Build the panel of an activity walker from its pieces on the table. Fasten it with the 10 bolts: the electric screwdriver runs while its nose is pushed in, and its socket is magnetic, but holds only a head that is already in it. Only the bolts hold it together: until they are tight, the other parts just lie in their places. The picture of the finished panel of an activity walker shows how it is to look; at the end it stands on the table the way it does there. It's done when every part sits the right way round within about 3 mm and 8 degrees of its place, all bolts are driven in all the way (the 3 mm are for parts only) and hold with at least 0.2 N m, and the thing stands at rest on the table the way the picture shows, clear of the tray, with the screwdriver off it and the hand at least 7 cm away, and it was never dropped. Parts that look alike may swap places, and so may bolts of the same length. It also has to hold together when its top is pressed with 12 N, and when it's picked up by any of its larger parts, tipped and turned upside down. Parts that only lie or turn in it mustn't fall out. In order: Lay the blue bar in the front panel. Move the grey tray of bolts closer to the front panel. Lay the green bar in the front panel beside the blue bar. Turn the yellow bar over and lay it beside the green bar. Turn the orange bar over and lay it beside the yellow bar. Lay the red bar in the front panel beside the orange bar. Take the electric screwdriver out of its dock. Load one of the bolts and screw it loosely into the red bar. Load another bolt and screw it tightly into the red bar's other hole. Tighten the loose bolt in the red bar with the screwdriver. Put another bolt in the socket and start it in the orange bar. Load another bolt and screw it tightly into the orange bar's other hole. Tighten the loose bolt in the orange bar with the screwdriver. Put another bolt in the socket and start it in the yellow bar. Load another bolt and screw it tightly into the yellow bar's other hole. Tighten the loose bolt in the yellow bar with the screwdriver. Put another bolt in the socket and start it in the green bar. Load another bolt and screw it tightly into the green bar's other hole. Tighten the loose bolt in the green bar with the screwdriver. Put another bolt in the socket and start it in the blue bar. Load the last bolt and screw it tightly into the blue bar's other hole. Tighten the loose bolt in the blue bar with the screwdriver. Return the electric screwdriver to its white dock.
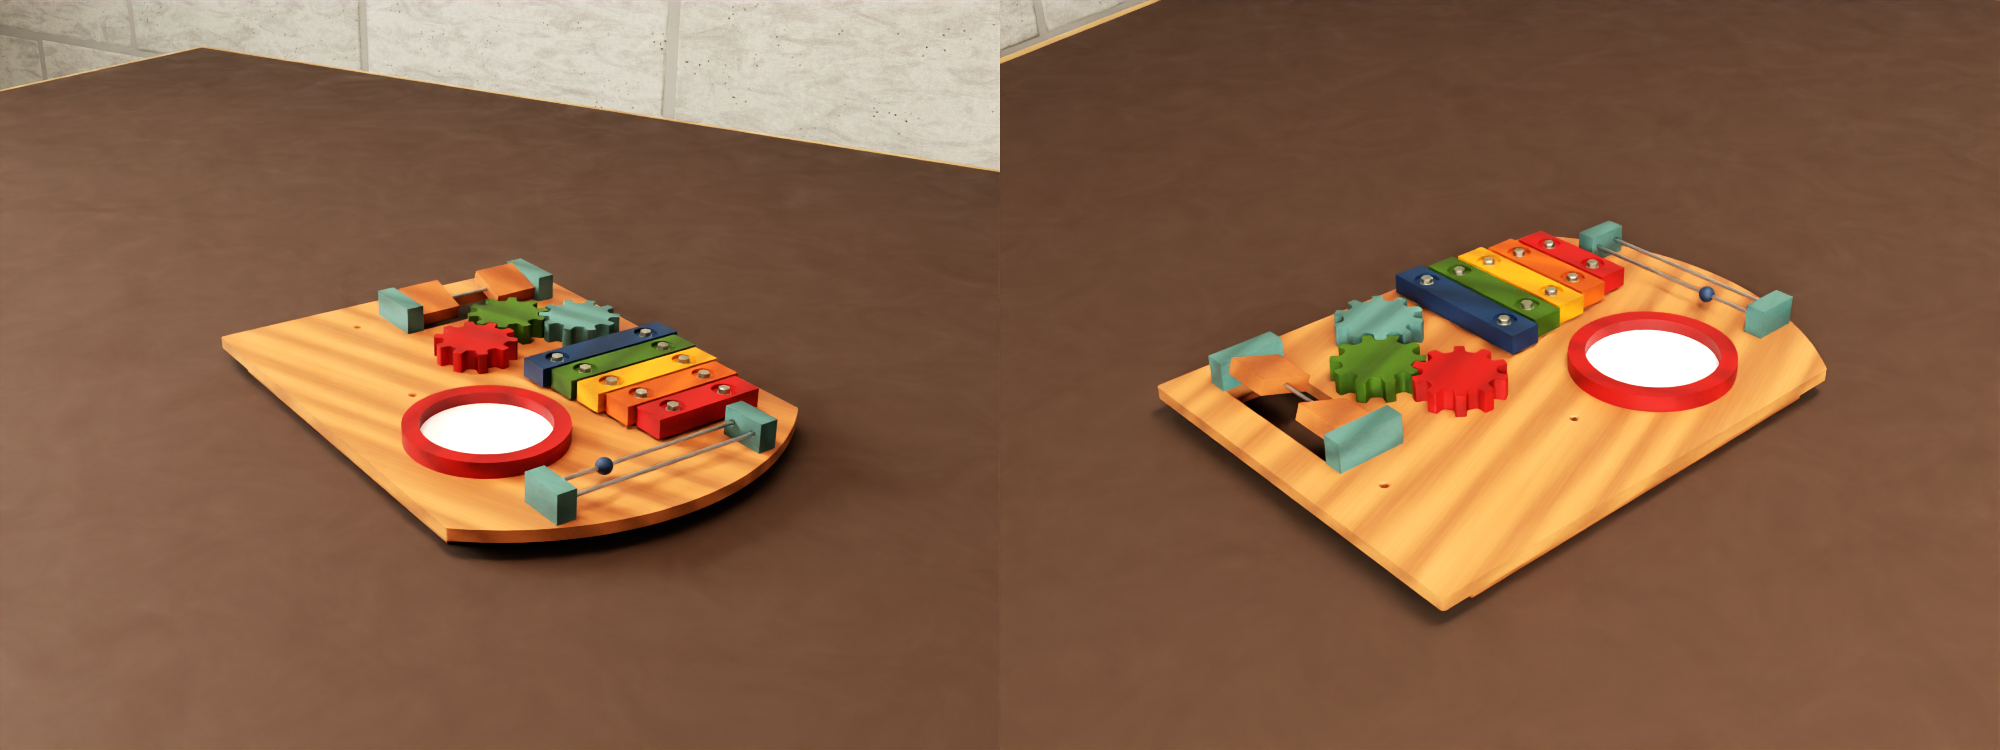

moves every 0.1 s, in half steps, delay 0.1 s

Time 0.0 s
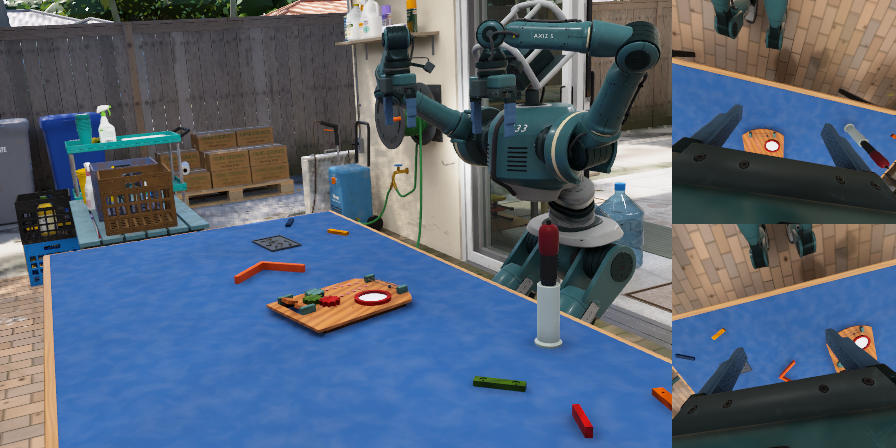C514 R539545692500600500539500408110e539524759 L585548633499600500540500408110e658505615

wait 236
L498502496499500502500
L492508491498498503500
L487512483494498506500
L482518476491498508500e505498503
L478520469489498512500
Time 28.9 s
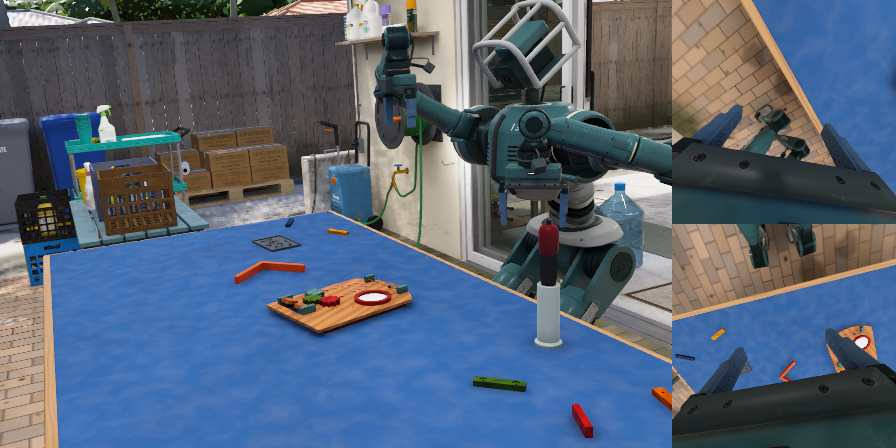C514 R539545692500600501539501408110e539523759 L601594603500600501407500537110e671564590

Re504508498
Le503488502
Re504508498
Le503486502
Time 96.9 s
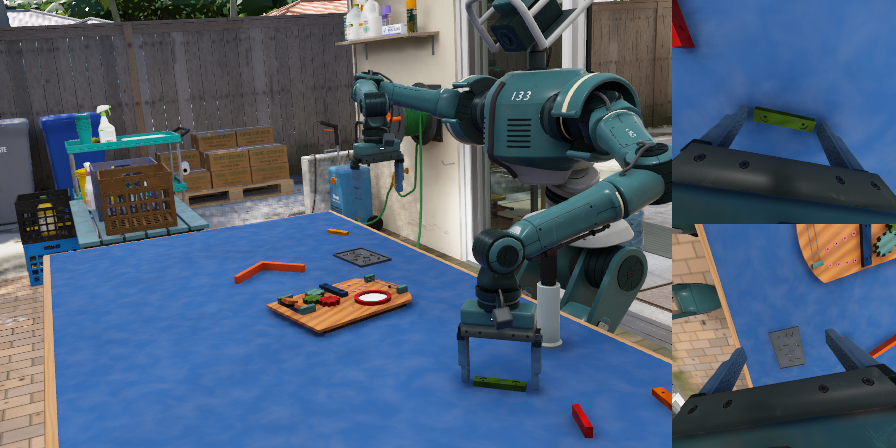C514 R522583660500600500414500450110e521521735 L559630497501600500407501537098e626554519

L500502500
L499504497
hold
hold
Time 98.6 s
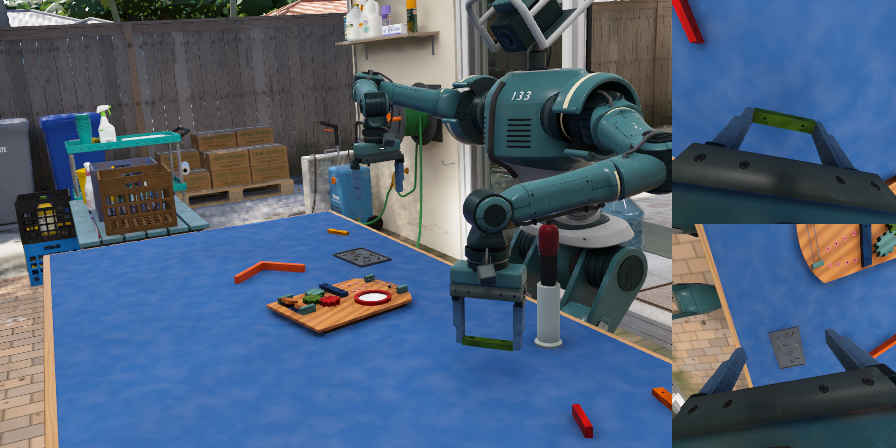C514 R522583660500600500414500450110e521521735 L554615504500600500411500545081e627550518

L452500592501510498500
L450502596501510498500
L450502596500512500500
L451500594502512501500e444504517
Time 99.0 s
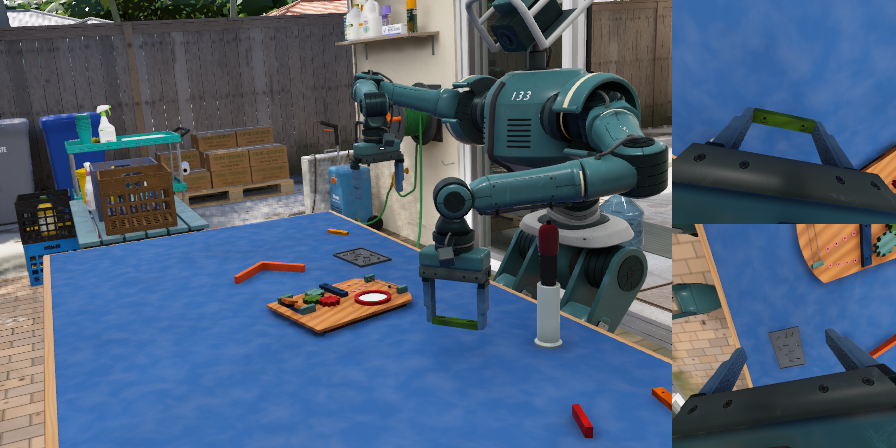C514 R522583660500600500414500450110e521521735 L544614523501600500415500552081e618552520

L450500591502512501500
L446498591500510500500
L446500591500510500500
L450498591500512500500
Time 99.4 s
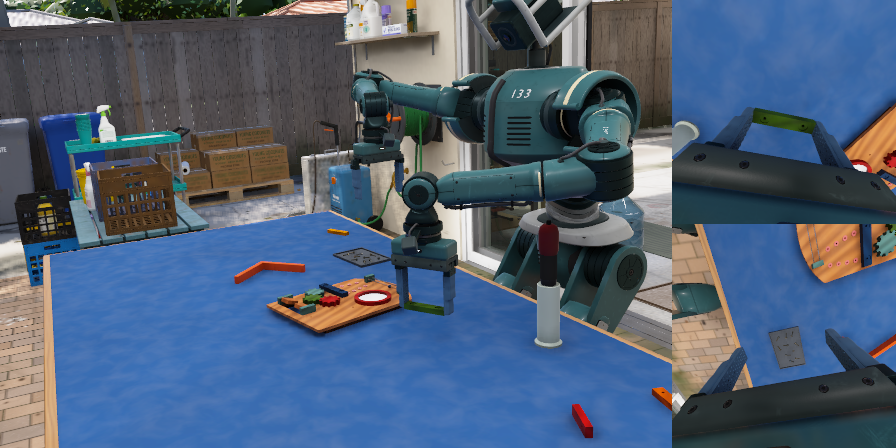C514 R522583660500600500414500450110e521521735 L534614542500600501419500559081e606553524

L453500591502512501500
L452500592501512503500
L452502592499510502500
L454500593500510500500
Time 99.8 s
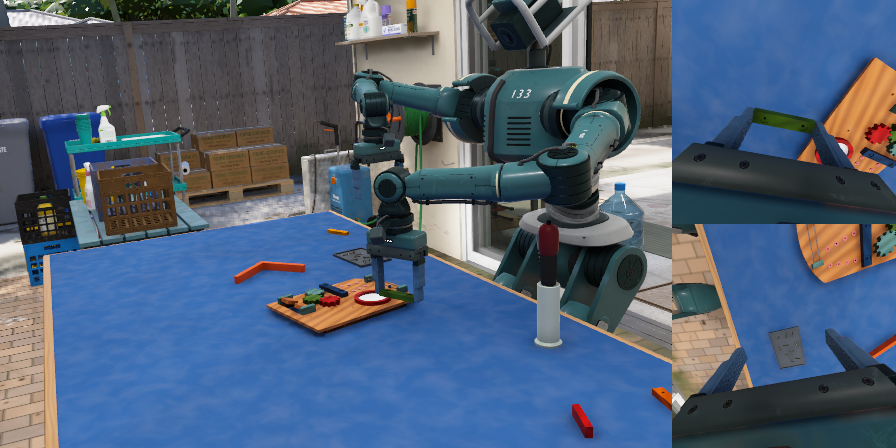C514 R522583660500600500414500450110e521521735 L523614561500600501425500566081e592555532

L454500593500510500500
L452500592500512500500
L452500592500512500500
L452500592502512501500
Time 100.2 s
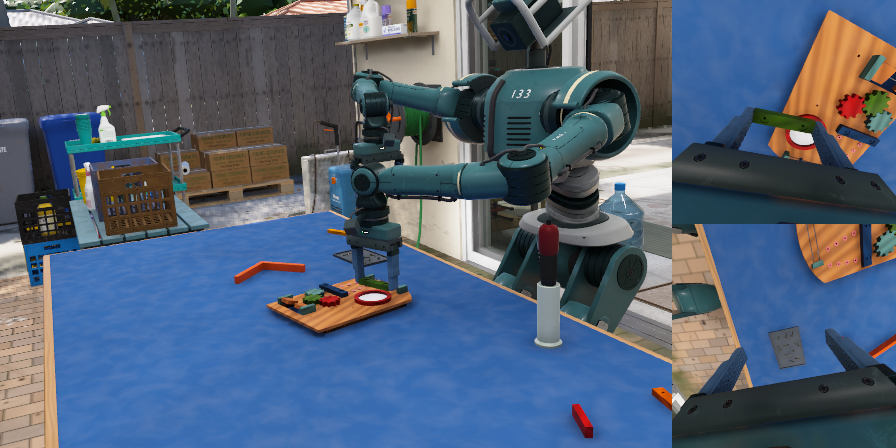C514 R522583660500600500414500450110e521521735 L513614580501600500430500571081e578556544

L450502591501510503500
L451502590499510502500
L454508584500510500500
L459518576502510501500
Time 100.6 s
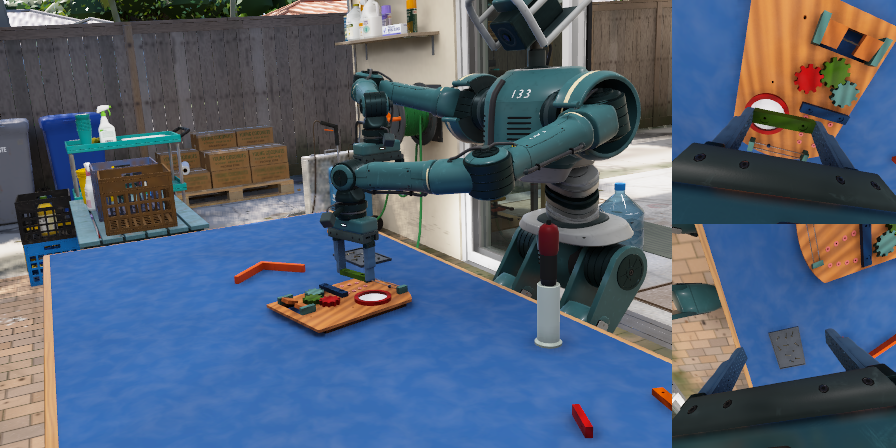C514 R522583660500600500414500450110e521521735 L503614599500600500436500577081e566556560

L469530554501510503500
L479536537499508502500
L489528519
hold
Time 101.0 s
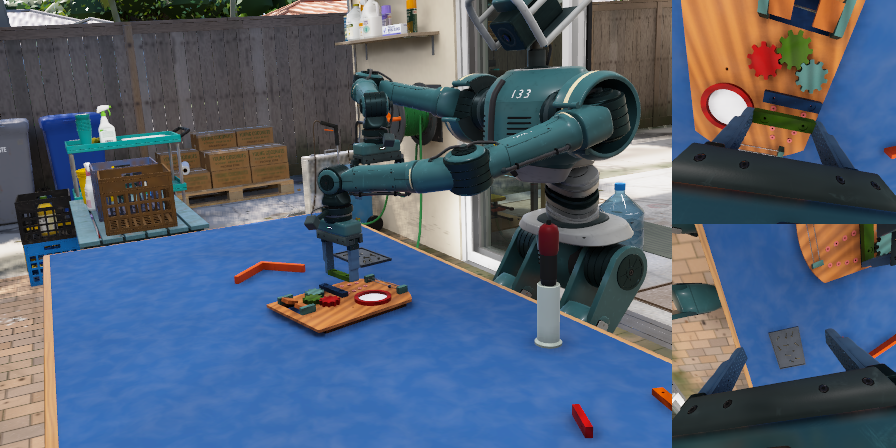C514 R522583660500600500414500450110e521521735 L496619611500600501441500581081e561557575

hold
hold
hold
hold
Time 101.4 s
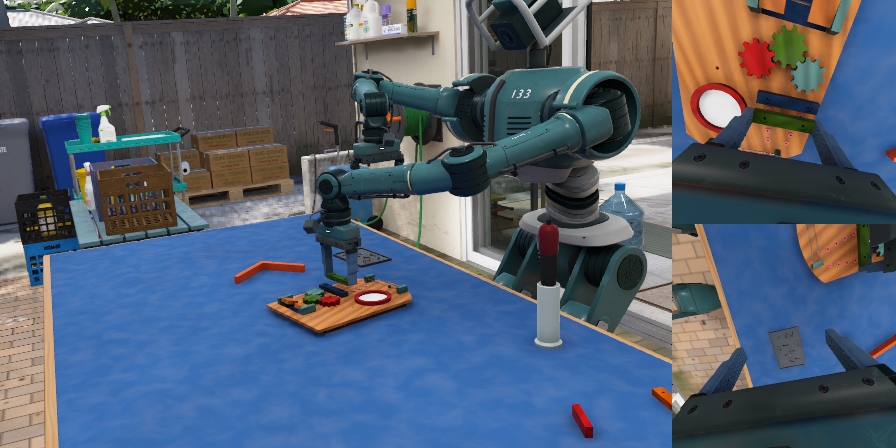C514 R522583660500600500414500450110e521521735 L496621612500600500441500581081e561558577

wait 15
L501504503
L502512504499502497500
L504520505
L502522504
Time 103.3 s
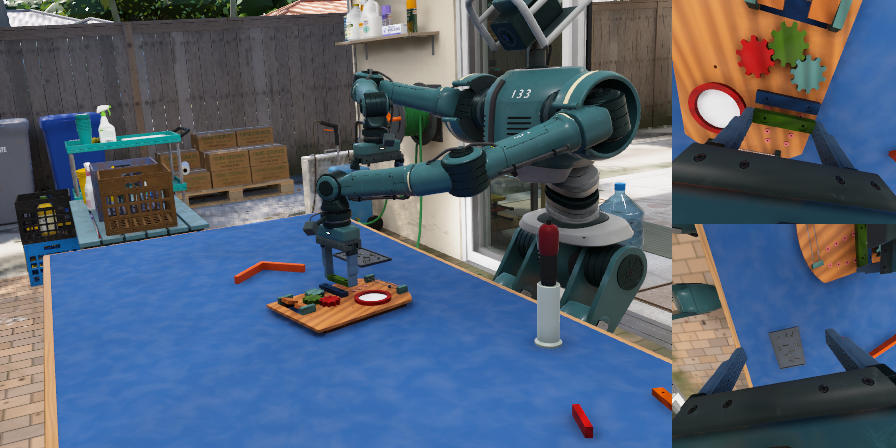C514 R522583660500600500414500450110e521521735 L496623613501600500442501581081e561558578

L500518500501500498500
L498514499
L497510501500500500500
L498504499
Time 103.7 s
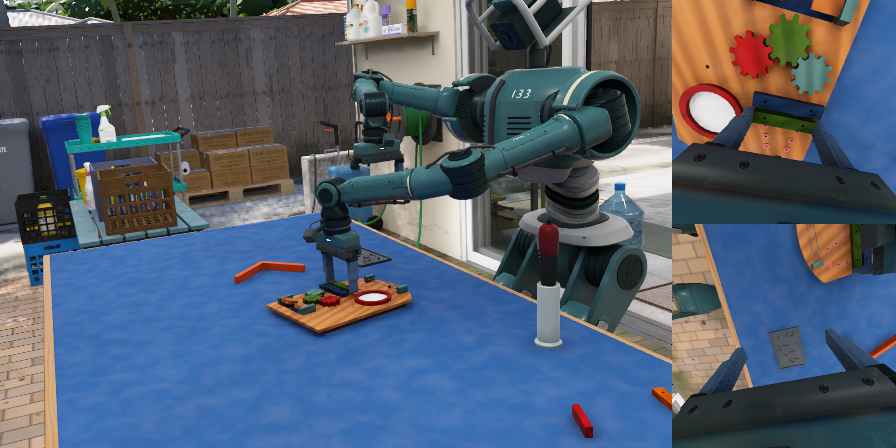C514 R522583660500600500414500450110e521521735 L496626613502600501442501581081e561560579

hold
hold
L500500500
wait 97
L500502500
L498502499500500500514
L498502499500500500505
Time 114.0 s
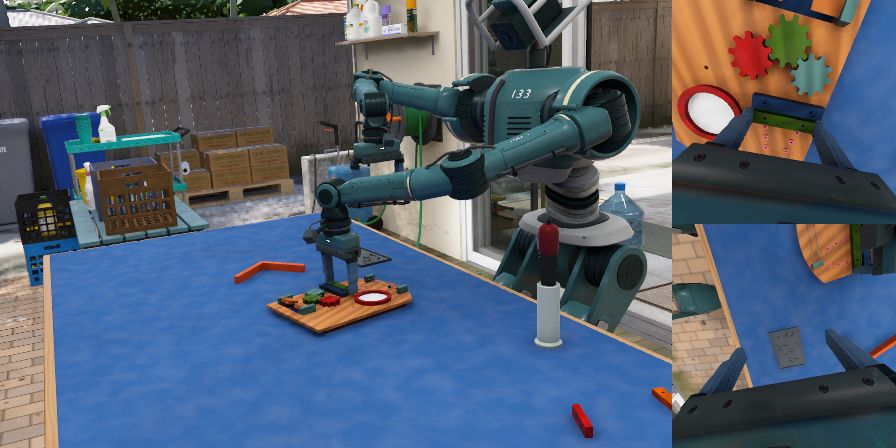C514 R522583660500600500414500450110e521521735 L496626613502600500442501581081e561560580

R499502502 L499498502
R491508527500510500500 L499482502
R482518561500522500497 L499464497
R476526587500530500507 L502440497
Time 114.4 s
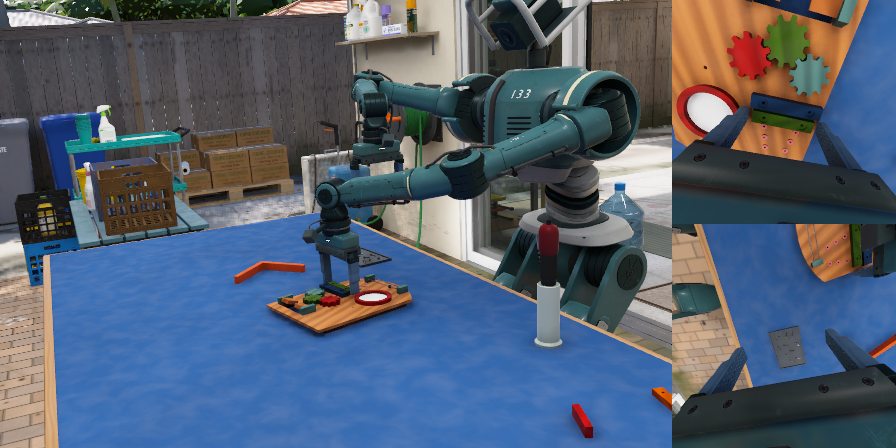C514 R521584662500600500412500452110e522521737 L495625613502600500442501581095e561560580

R474528594500532500500 L509424496
R475528596500534500500 L531426481
R475530601500534500497 L557442464
R473528600502534501500 L576462451500500500500
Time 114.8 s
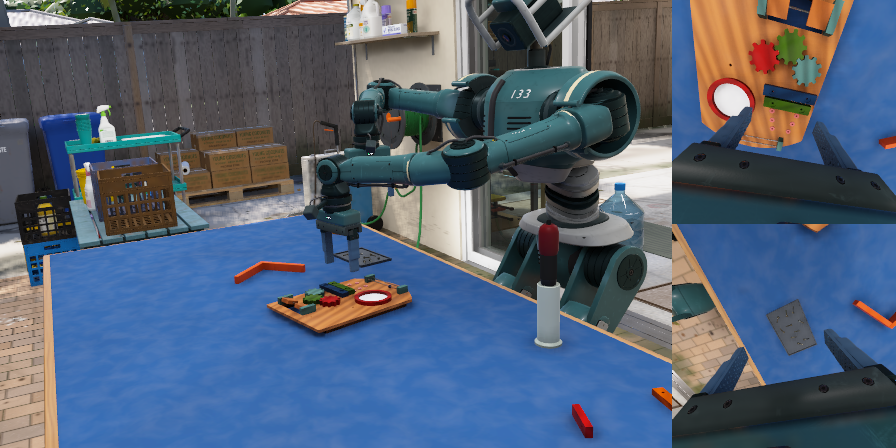C514 R516589681500600500404500473107e533529754 L498612611502600500442501581086e561554572

R472528602503534499500 L585476447
R473528600501534498500 L588480446
R472528597500534500497 L586480445
R472526597502534501507e562530533 L587478444
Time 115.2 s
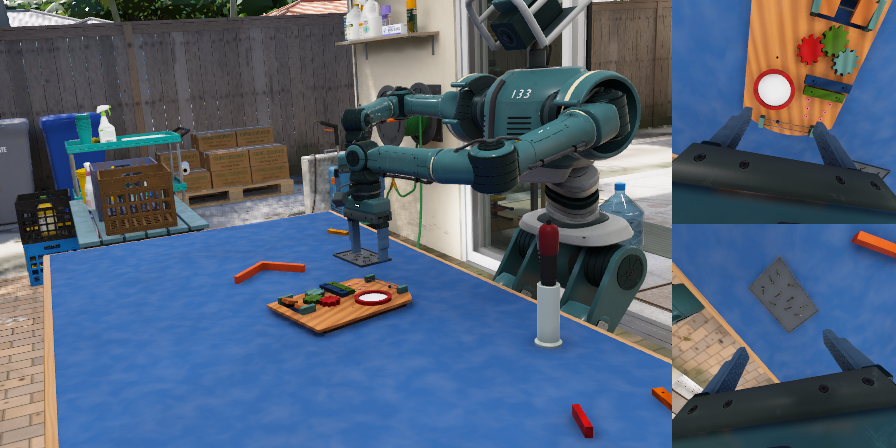C514 R510595702501600500400501497104e548536766 L515605601501600500442500581086e570553552

R472526597502534501500 L589478445e566490425
R472528599500534500500e550524521 L592478444
R472528597500534500497 L592476444500500500500
R474532598502534501507 L594480443
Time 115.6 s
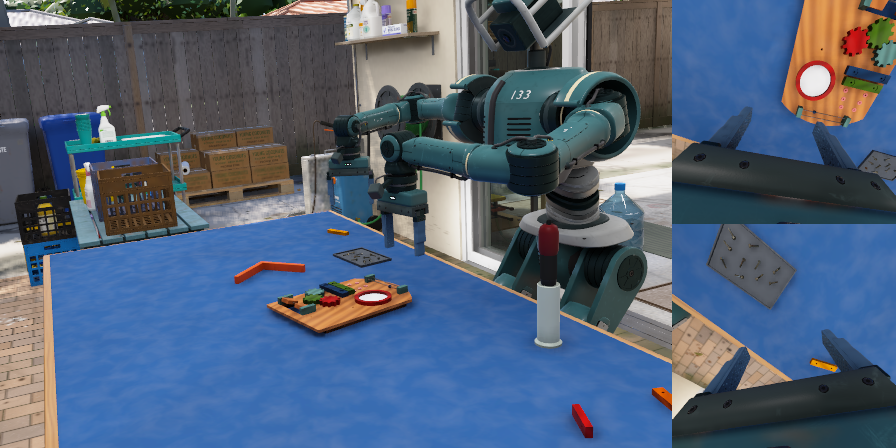C514 R504601722500600499402500522101e560541772 L533600590501600500442500581086e584551536

R473526595502534501508 L591478446e587480444
R474530598502534501500e520510505 L591482446
R472530599500534500508 L588484446
R473536593500534500500 L580494451
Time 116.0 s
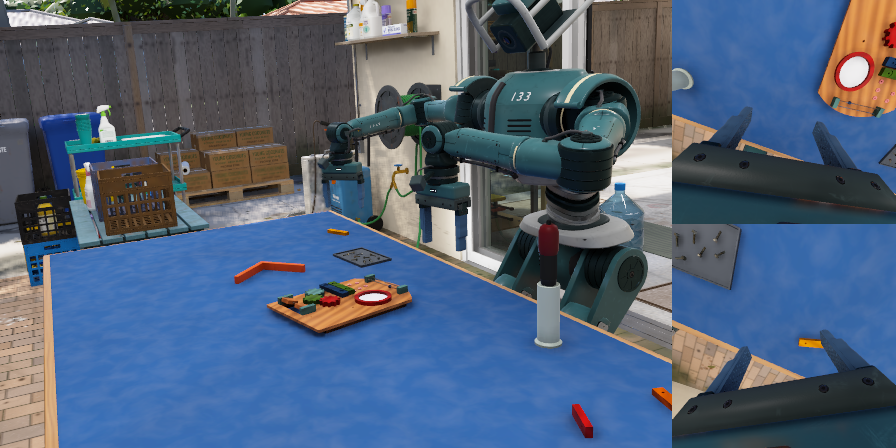C514 R499607742501600500411501545097e566543774 L552595578500600500442500581086e603549524

R477542581502532501500 L572506458
R483546559502526501500 L554520469
R488546541502520501500 L535528479
R494532522502512501500 L518524489
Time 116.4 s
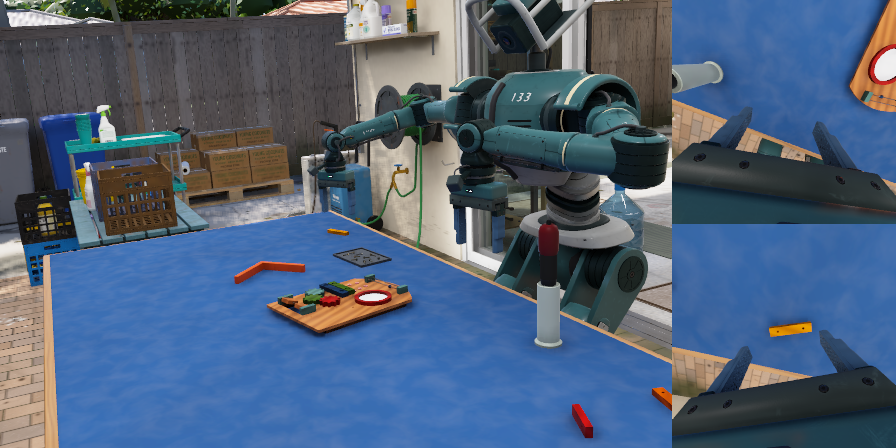C514 R494616759501600500423501564095e565543774 L567596570500600500442500581086e621548519

R498514508500504500503
R498500499500500500500 L501502498
hold
R500500500500500500496
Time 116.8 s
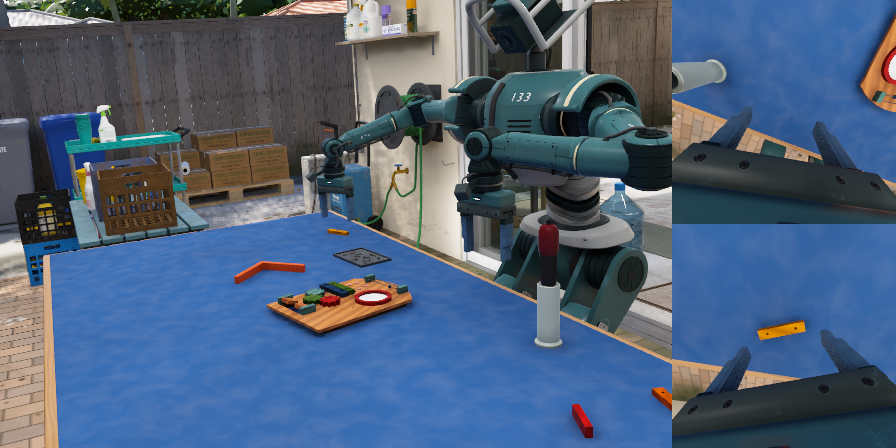C514 R493620762501600500427501568098e564543773 L569599569501600500442500581086e624549518

hold
hold
hold
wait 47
R500500500503500499500
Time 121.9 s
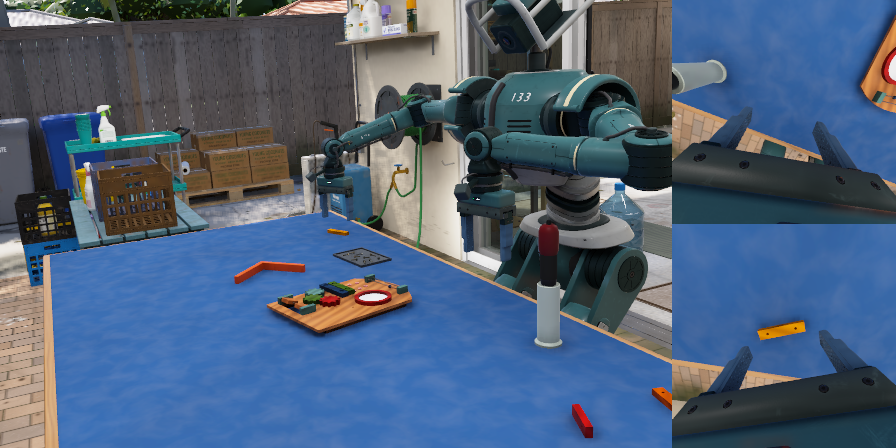C514 R493620762501600500427501568094e564543773 L569599568501600500442500581086e624549518

R499504497512500491500
R499510497521500480500
R498512496528502475500
R499514497533502470500e422484463
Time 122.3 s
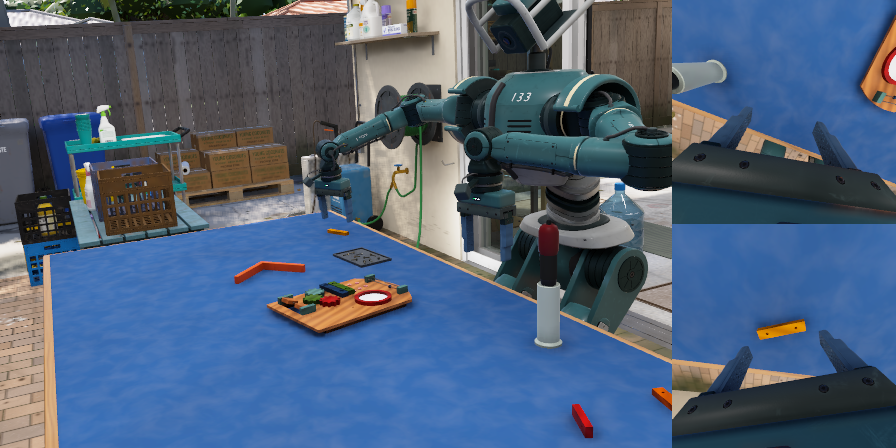C514 R493621762512598513427500568094e555541770 L569599568501600500442500581086e624549518

R500512496533500470500
R500512496531500469500
R499512497533502470500
R499510497534502469500
